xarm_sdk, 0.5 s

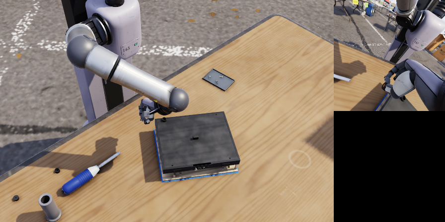R 412 -174 889, -9 -35 -93, -95 30 -2, 0, tips 15 33 90, 16 44 91, 5 37 56, -8 35 50. Base. Camera 994 -595 1788, -48 43 -77, 66 75 1
arm.set_servo_cartesian([411.6, -173.7, 889.2, -178.7, -21.3, -107.7])
arm.set_gripper_position(0)
arm.move_thumb(14.9, 33.0, 90.3)
arm.move_index(15.9, 43.6, 91.5)
arm.move_middle(5.3, 36.6, 56.2)
arm.move_ring(-8.4, 35.0, 49.7)
base.move(0.0, 0.0, 0.0)

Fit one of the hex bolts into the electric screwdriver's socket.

arm.set_servo_cartesian([401.4, -242.3, 809.7, -180.0, -22.0, -90.9])
arm.move_thumb(15.5, 35.2, 89.2)
arm.move_index(16.4, 41.5, 89.9)
arm.move_middle(5.2, 36.6, 56.5)
arm.move_ring(-8.4, 34.5, 50.0)
